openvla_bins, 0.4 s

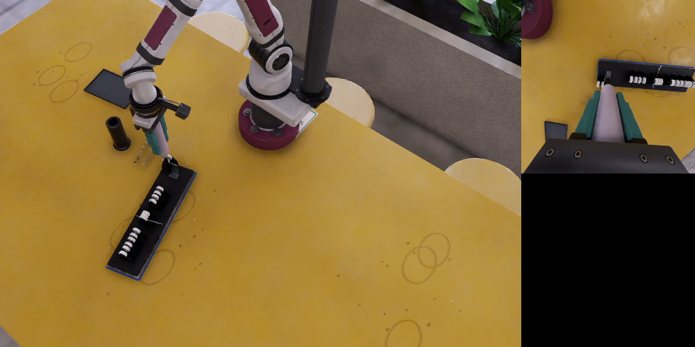R -238 -71 1162, 0 51 86, -37 80 -48, 29. Camera 1875, 0 -52 -85

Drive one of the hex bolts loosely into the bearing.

128 129 128 128 128 128 0
